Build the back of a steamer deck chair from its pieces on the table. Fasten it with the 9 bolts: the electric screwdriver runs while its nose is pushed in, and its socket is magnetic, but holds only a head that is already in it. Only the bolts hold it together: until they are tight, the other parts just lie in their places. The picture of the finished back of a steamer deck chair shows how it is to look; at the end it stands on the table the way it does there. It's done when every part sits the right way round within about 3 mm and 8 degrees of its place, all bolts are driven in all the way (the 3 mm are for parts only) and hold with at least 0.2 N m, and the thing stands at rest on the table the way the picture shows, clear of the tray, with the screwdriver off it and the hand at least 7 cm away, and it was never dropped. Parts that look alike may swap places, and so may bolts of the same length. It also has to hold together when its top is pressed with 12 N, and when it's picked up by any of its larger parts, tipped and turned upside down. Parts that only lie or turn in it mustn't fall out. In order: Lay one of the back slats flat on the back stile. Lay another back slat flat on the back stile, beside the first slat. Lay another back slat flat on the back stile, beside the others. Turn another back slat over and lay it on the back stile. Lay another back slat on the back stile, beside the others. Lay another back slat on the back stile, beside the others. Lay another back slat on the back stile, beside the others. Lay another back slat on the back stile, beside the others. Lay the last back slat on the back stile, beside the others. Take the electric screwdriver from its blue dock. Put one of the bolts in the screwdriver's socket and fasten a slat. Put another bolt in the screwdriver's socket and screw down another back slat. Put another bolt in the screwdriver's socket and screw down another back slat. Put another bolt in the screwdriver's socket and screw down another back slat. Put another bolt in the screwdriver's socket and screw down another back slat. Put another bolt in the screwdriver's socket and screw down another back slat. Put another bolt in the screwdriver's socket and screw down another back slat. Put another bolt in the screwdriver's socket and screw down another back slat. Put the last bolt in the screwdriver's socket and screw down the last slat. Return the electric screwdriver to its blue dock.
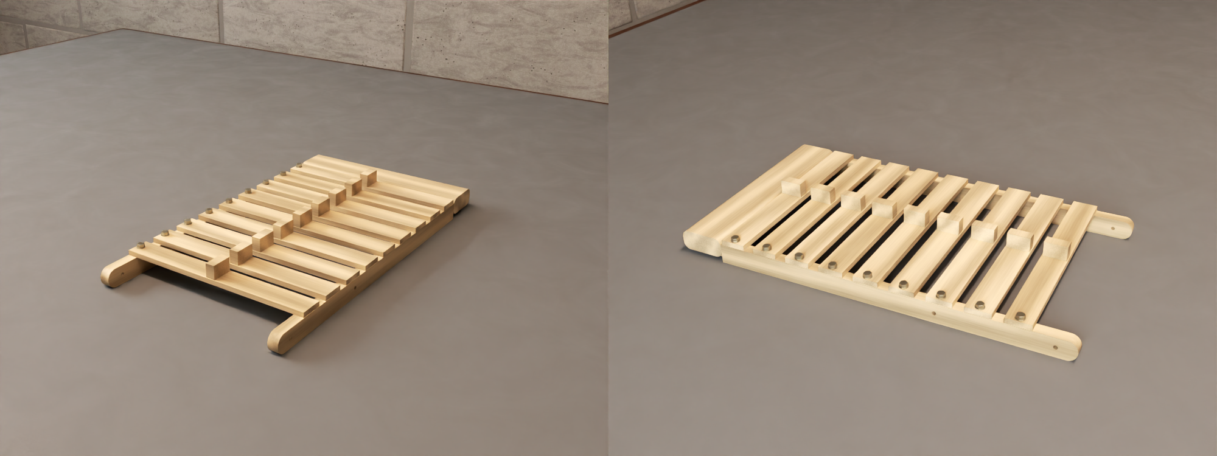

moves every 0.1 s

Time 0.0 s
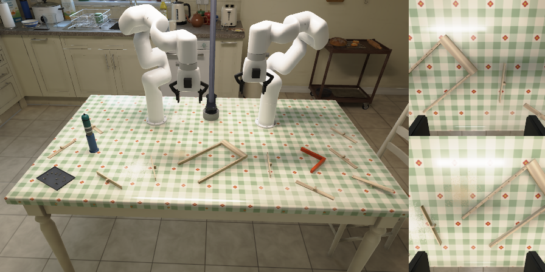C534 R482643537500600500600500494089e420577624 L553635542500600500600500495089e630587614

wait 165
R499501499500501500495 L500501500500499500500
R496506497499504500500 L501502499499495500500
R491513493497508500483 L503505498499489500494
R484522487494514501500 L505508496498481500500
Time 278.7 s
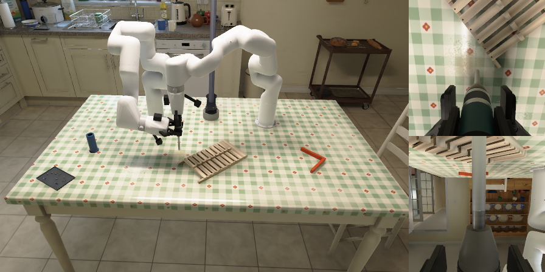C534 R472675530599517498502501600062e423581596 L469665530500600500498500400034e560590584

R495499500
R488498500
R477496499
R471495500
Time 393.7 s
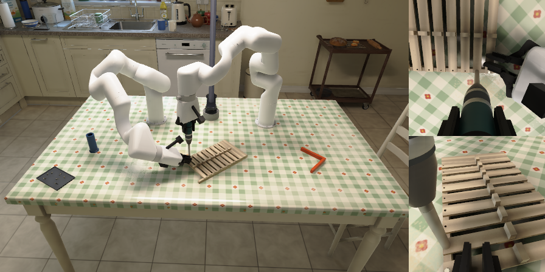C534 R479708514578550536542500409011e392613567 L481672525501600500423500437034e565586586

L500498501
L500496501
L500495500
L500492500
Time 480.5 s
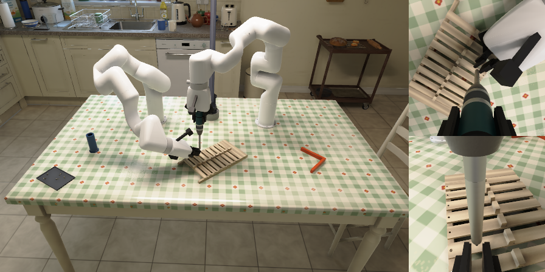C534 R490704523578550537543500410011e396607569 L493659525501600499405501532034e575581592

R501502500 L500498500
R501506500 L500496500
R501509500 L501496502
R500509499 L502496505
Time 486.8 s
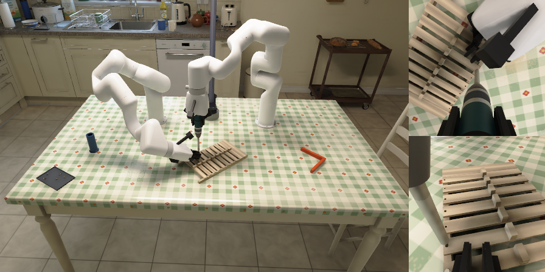C534 R490708523578550537543500410011e392613567 L492669533501600500405501532034e575581594

L499500500
L500501500
L500501500
L500501500
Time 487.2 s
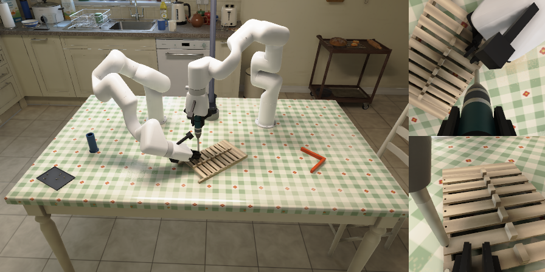C534 R490708523578550537543500410011e392613567 L492669533501600500405501532034e575581594

hold
hold
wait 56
L500500500
L500501500
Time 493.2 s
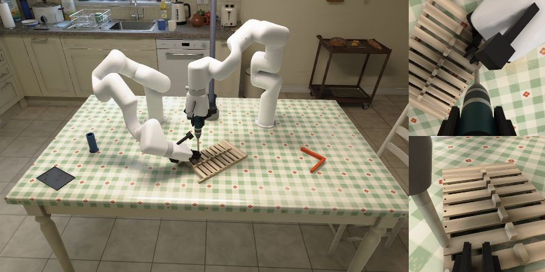C534 R490708523578550537543500410011e392613567 L492670533501600500405500532034e575581594

L501502500
hold
L501501500
L500502500
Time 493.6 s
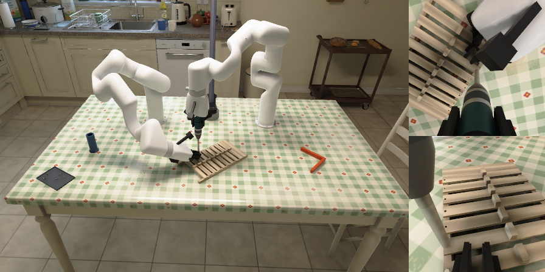C534 R490708523578550537543500410011e392613567 L492671533500600500405500532034e575581594

hold
hold
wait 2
L500502500
L499502499
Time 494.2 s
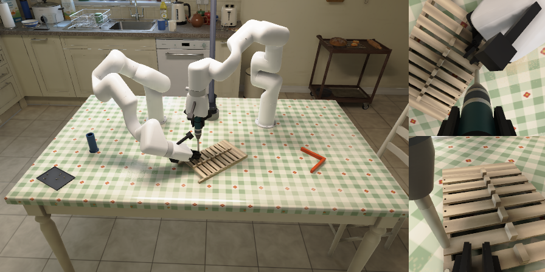C534 R490708523578550537543500410011e392613567 L492671533500600500405500532034e575581593

L499501499
L499501499
L499501499
L498501499
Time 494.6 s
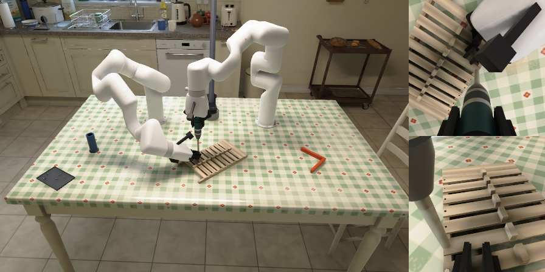C534 R490708523578550537543500410011e392613567 L491671533501600501405501532034e574581593

L499500499
L500500500
L501500501
L501500501
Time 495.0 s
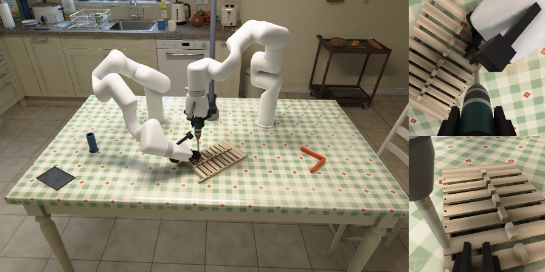C534 R490708523578550537543500410011e392613567 L491671533501600501405501532034e575581593

hold
hold
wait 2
Le502500496
hold
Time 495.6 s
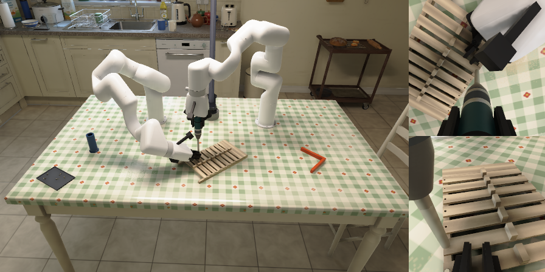C534 R490708523578550537543500410011e392613567 L492671533501600500405501532034e575581593

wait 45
L500501500
L500502500
L500503500
L500504500
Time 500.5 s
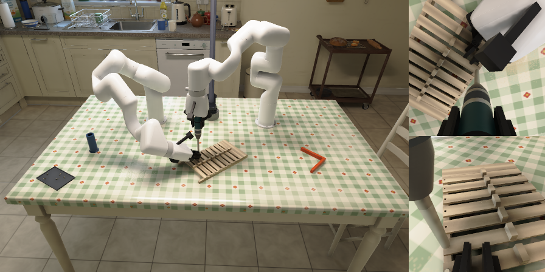C534 R490708523578550537543500410011e392613567 L492671533501600500405501532034e575581592

hold
L501504500
hold
hold
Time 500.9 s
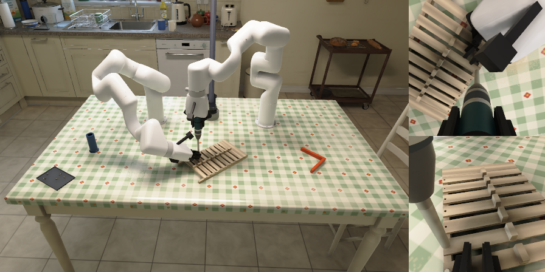C534 R490708523578550537543500410011e392613567 L492671533501600500405501532034e575581592

L500504500
hold
hold
hold
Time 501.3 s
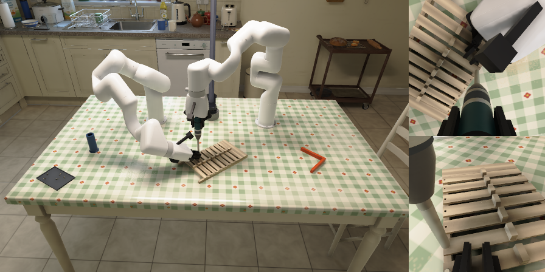C534 R490708523578550537543500410011e392613567 L491671533501600500405501532034e575581592

hold
L501504500
hold
hold
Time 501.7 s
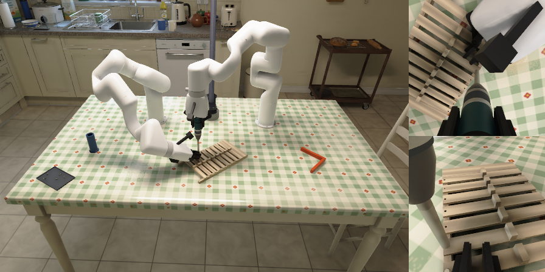C534 R490708523578550537543500410011e392613567 L492671533501600500405501532034e575581592

L500504500
hold
hold
L501504501
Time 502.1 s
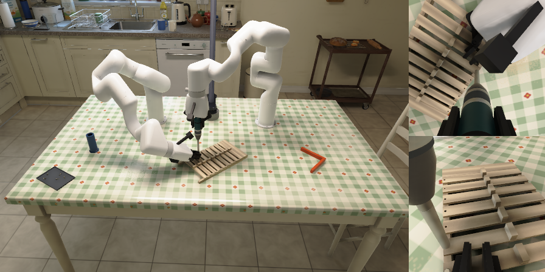C534 R490708523578550537543500410011e392613567 L491672533501600501405501532034e575581592

hold
hold
L500504500
hold
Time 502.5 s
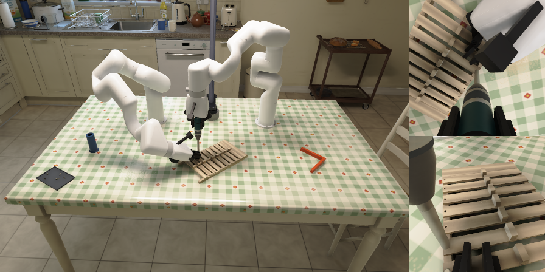C534 R490708523578550537543500410011e392613567 L492672533501600500405501532034e575581592

hold
L501505500
hold
L501504500
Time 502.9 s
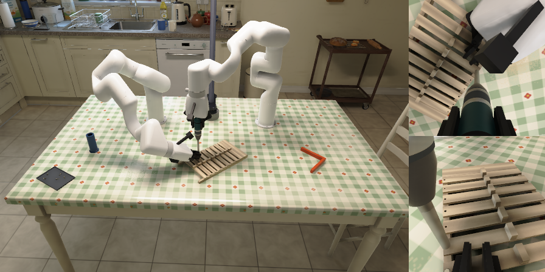C534 R490708523578550537543500410011e392613567 L492672533501600500405501532034e575581592

hold
hold
hold
L500504500
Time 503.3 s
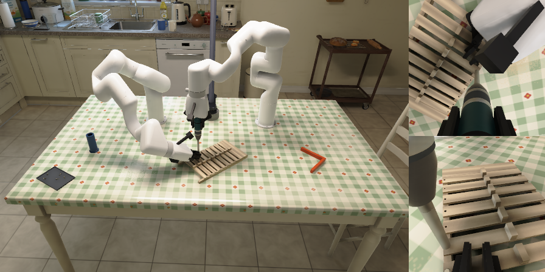C534 R490708523578550537543500410011e392613567 L492672533501600500405500532034e575581592

hold
hold
L501504501
hold
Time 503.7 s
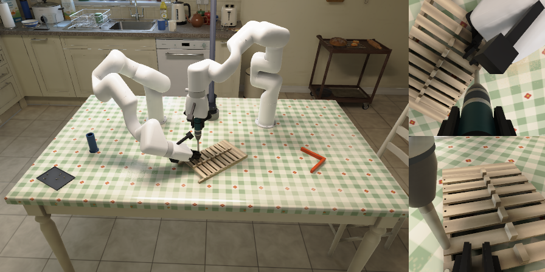C534 R490708523578550537543500410011e392613567 L491672533501600500405501532034e575581592

hold
L500504500
hold
hold
